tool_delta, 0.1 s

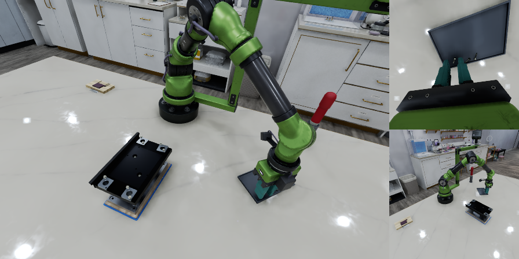R 225 473 283, 0 100 0, 95 0 32, 21. Camera 500, 4 67 74, 100 -6 0

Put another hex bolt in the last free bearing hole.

R505503498500500513497
